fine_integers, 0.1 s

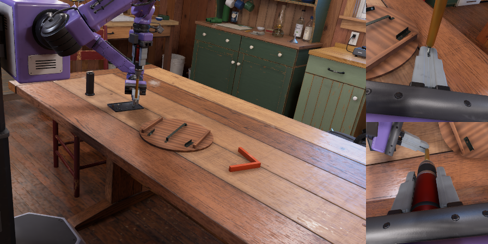R 471 -57 268, 0 0 -100, 11 -99 0, 31. L 476 -46 92, -49 -82 -30, -86 52 1, 2. Base. Camera -372 -1288 639, 62 68 -38, 76 -63 12
47083,-5705,26778,31363,1744,-70,3096,47644,-4631,9166,9550,-16808,6955,193,0,0,0

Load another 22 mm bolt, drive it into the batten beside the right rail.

47061,-5706,26877,31362,1744,-63,0,47678,-4612,9353,9543,-16807,6958,368,1,0,-1
